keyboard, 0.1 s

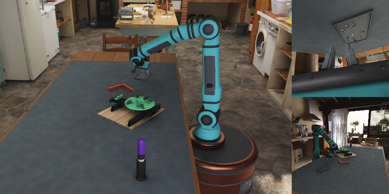R 5 776 2100, 32 74 59, -88 1 47, 26. Base. Camera 846, 0 43 90, 100 -1 0

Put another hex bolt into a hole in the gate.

> f6 w13 i1 e5 l1
